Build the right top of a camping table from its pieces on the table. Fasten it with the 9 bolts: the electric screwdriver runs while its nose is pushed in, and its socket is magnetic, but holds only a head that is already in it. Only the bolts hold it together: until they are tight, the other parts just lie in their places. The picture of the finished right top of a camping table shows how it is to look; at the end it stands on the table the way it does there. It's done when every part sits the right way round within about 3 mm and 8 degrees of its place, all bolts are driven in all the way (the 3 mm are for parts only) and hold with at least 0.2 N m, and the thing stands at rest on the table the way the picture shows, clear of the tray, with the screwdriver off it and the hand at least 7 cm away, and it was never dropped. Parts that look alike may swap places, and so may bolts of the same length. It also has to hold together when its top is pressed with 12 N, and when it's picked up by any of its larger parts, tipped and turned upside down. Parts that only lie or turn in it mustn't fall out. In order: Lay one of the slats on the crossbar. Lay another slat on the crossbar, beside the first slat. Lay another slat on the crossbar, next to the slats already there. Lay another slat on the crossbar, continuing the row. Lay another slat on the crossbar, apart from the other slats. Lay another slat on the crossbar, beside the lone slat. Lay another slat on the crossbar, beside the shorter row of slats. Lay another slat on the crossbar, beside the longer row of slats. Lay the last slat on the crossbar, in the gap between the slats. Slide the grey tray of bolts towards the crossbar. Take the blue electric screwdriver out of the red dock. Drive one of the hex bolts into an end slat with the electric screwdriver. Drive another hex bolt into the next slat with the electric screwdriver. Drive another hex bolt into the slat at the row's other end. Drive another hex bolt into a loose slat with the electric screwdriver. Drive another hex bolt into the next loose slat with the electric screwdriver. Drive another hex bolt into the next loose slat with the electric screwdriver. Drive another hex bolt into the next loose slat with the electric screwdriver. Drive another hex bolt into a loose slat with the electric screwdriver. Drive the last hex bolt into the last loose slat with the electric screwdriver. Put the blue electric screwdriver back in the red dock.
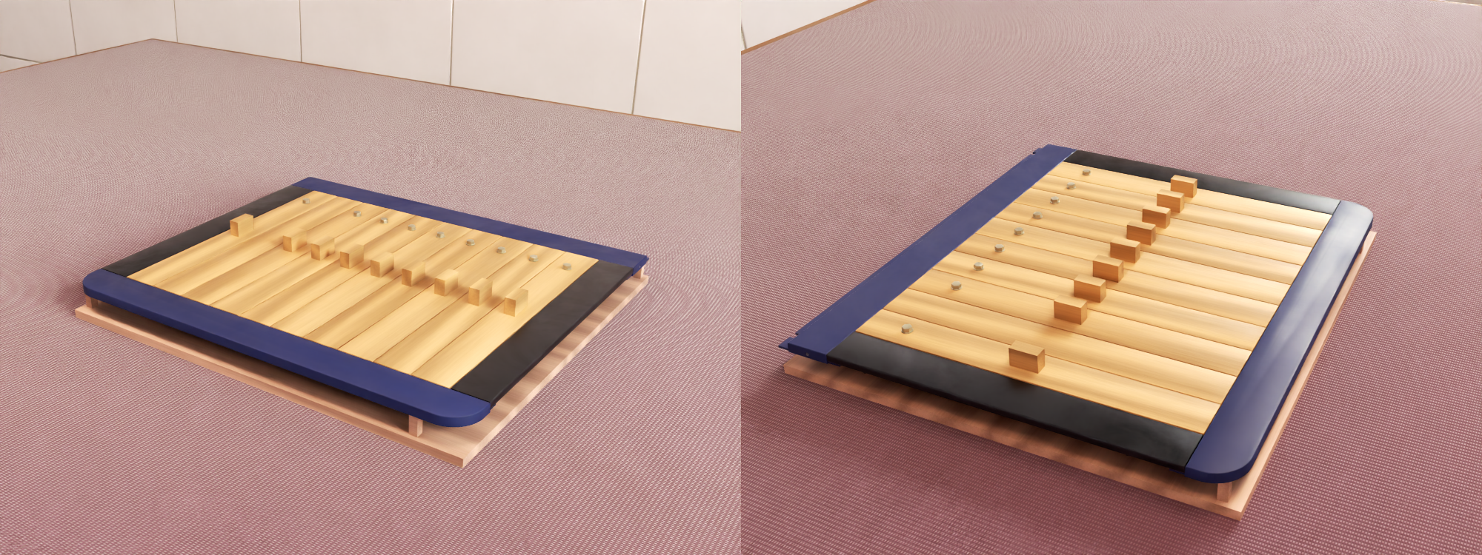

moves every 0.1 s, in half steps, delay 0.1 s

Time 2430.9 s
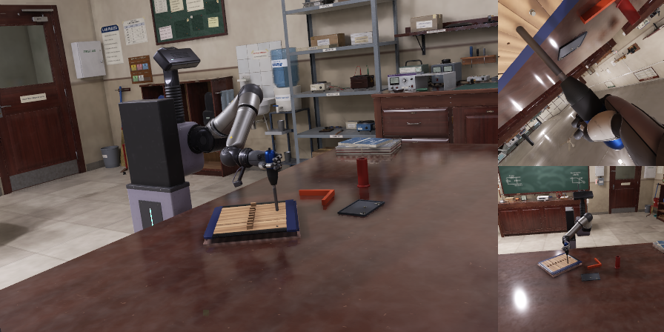C512 R511585653528504404596503528000t512549597i518540599m504530599r491539596e500534741

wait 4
R501504502
R501498502
R499492503
R499486503
R499480503
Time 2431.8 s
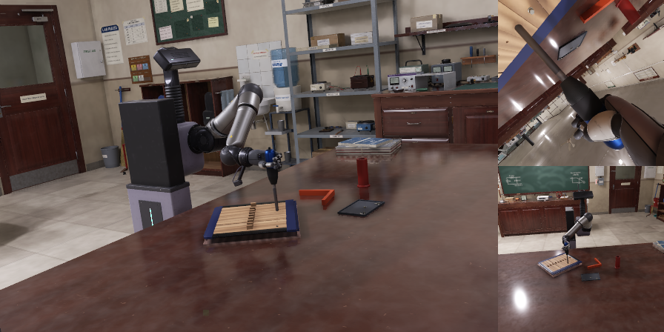C512 R511584653528505404596503528000t512549597i518540599m504530599r491539596e500534742

R499474503
R498470504
R498478504
hold
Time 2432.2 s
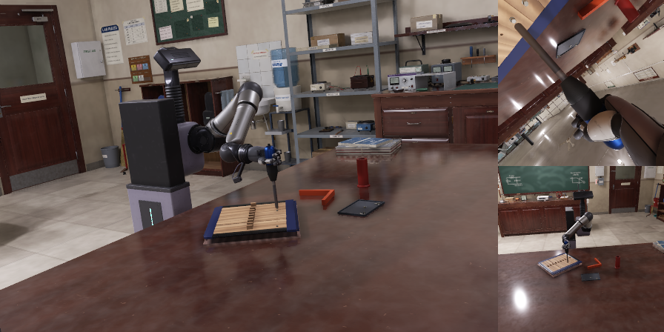C512 R511581653528504404596503528000t512549597i518540599m504530599r491539596e499533743

hold
R499496503
hold
hold
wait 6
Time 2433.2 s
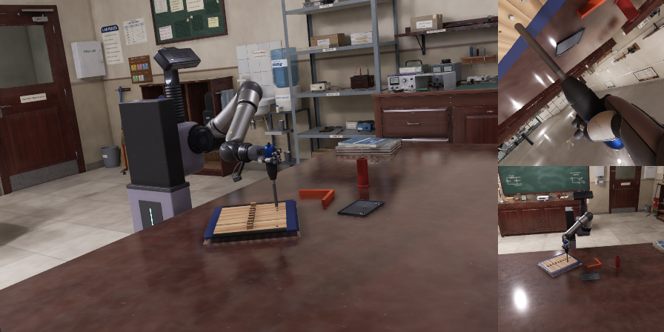C512 R511581653528504404596503528000t512549597i518540599m504530599r491538595e499532743

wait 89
Rr500499499
hold
hold
hold
hold
Rr500500501
hold
hold
Rr500499499
hold
hold
hold
hold
hold
hold
hold
hold
hold
hold
hold
hold
hold
hold
hold
hold
Rm500497498
Ri500499501r500500501
hold
hold
Ri499501502r500499499
hold
hold
Ri500500501
hold
hold
Ri499500502
Ri499501502
hold
Ri499500501
hold
hold
Ri500499501
hold
hold
Ri499500501
Ri499501502
Ri499500502
hold
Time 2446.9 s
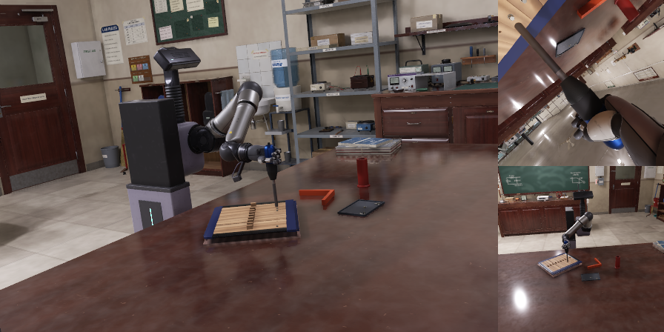C512 R511581653528504404596503528000t512550597i518540599m504530599r491538595e499532743

Ri499500501
hold
Ri500499501
hold
hold
Ri499500502
Ri499501502
hold
Ri499500501
hold
hold
Ri500499501
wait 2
Ri499500502
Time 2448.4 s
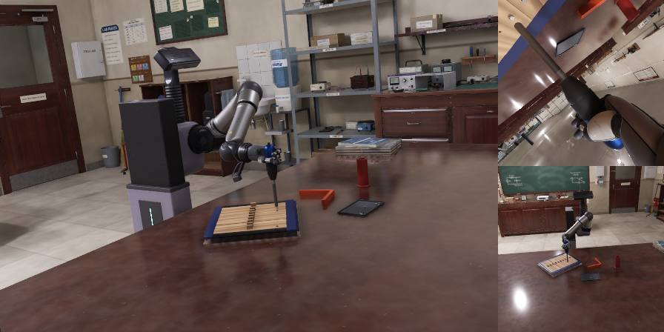C512 R511581653528504404596503528000t512550597i518540599m504530599r491538595e499532743

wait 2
Ri499499501
R499496503m500498499
R506488494502500496500
R515476482507500492500
R530458460515500482500
R543442438521500476500
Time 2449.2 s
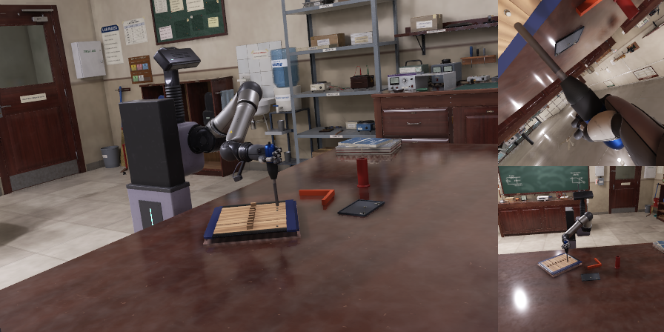C512 R512579651528504404596501528000t512550597i518540599m504530599r491538595e499532743

R559434431529498470500
R572436433533498469500
R582448446539498471500i500499500
R586464457542500473500
